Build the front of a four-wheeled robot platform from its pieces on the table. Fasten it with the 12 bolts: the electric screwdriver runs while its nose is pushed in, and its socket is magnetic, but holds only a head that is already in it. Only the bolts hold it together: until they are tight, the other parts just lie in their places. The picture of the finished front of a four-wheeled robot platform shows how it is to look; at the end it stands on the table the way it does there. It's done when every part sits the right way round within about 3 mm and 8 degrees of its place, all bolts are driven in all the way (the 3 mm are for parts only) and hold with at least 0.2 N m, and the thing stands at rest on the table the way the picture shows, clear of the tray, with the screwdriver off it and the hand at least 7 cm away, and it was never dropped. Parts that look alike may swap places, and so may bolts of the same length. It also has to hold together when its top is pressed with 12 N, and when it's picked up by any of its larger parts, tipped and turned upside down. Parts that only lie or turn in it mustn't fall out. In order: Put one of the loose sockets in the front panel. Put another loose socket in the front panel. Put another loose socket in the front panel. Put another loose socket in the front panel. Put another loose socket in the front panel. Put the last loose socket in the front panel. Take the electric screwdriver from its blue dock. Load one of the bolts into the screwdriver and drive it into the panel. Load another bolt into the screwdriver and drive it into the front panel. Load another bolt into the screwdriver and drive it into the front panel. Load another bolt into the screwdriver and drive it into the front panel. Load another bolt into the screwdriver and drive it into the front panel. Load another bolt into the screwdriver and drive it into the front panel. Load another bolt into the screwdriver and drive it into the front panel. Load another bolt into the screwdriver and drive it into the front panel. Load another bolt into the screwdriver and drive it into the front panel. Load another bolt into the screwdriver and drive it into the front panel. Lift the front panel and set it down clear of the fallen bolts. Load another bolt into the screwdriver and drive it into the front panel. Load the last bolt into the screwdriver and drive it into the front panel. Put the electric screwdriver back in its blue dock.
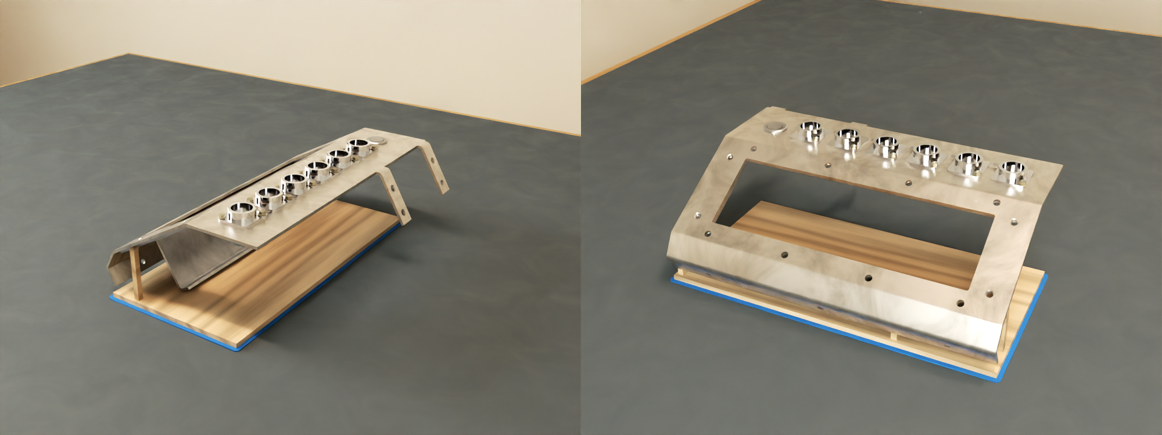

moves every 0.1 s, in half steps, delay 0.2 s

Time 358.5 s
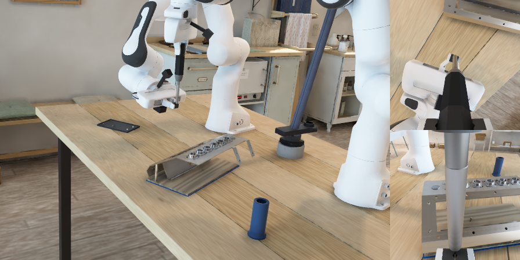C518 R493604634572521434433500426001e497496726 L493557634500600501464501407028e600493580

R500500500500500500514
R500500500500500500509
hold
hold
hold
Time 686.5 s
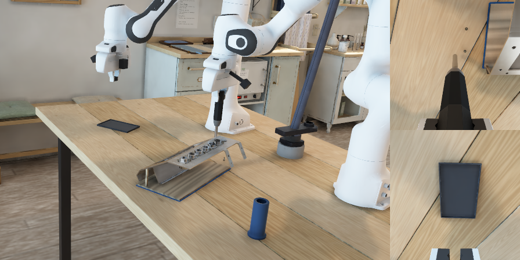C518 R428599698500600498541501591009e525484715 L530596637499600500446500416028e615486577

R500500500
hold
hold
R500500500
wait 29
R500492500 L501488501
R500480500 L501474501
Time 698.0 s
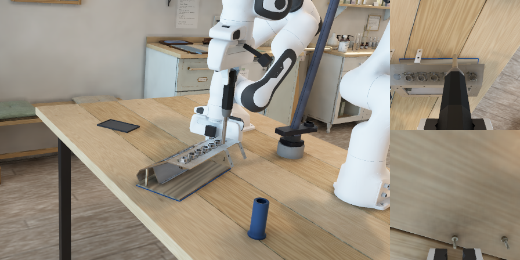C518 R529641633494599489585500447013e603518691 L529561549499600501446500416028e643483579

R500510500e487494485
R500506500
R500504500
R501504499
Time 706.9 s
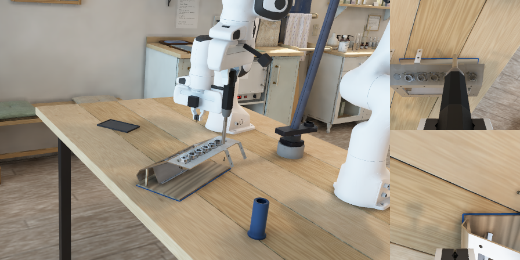C518 R513616638499600499584500446002e557484709 L529561549499600501446500416028e643483579

Re464494510
Re465496509
hold
hold
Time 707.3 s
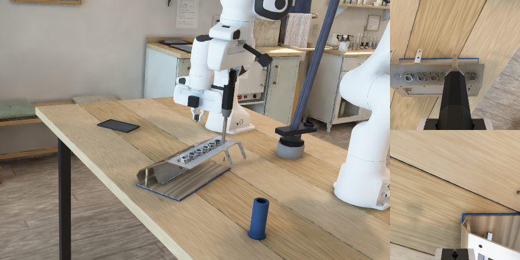C518 R513616638499600499584500446002e551483710 L529561549499600501446500416028e643483579

hold
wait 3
R493502502503502497500
R482508508511502491500
R462518517523506481500
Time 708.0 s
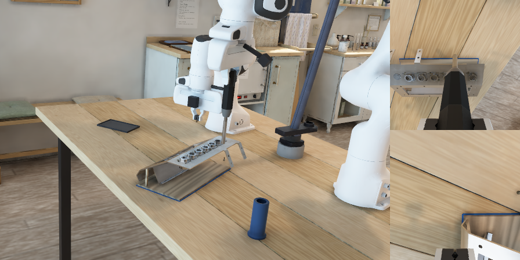C518 R513616638500600499584500446002e548483711 L529561549499600501446500416028e643483579

R440528527537510469500
R421538536549512461500
R410542539555512458500
R409544536555510461500
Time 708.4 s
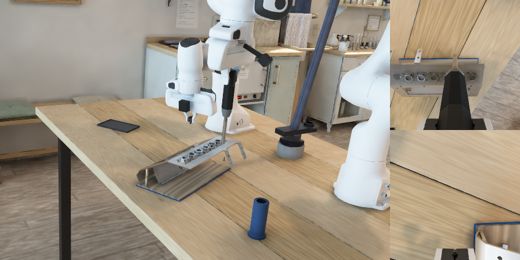C518 R505619641513598515582498443002e538483704 L529561549499600501446500416028e643483579

R418548533550508467500e370580432
R442552525537506477500
R469556513519502488500
R492552500507500495500
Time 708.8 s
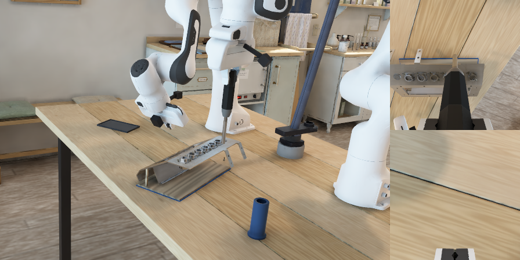C518 R485630650543576549576498435002e503500687 L529561549499600501446500416028e643483579

R498544496
R498528496
R500512497
hold
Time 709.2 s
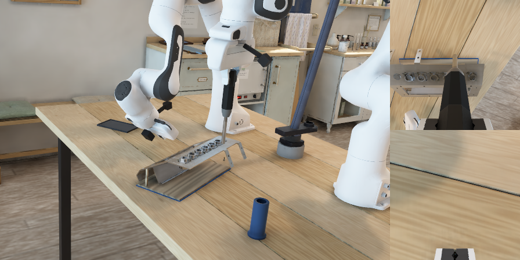C518 R483640650547570553576499435002e497507683 L529561549499600501446500416028e643483579

hold
hold
hold
R501504501
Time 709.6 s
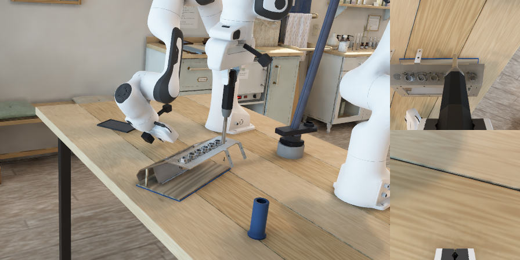C518 R483641650546571553576499435002e497507682 L529561549499600501446500416028e643483579

R501508501500498500500
R500510503
R500508503
R500506500500500503500
R500504500
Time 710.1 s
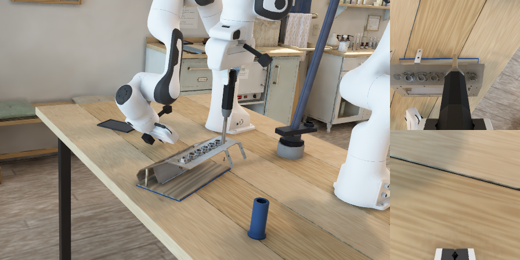C518 R483643651546571554576499435002e496508682 L529561549499600501446500416028e643483579

R500502500
R499502501
R500502500
R500502500
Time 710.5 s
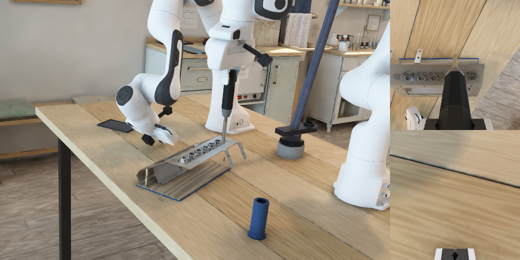C518 R483643651545571554576500435002e496508682 L529561549499600501446500416028e643483579

R500502500
hold
hold
hold
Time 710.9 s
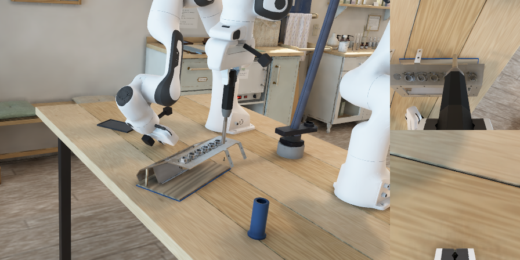C518 R483644651545571554576500435002e496508682 L529561549499600501446500416028e643483579

hold
hold
R500500500500500500514
R500500500500500500512
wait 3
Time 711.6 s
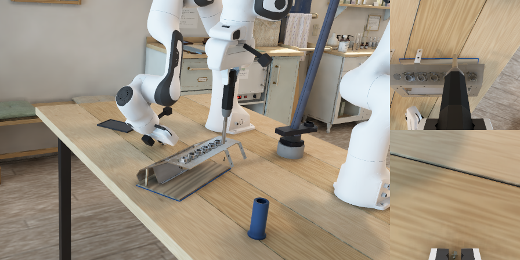C518 R483644651545571554576500435016e496508681 L529561549499600501446500416028e643483579

hold
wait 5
R500492500
R501482501
R503474494490500507500
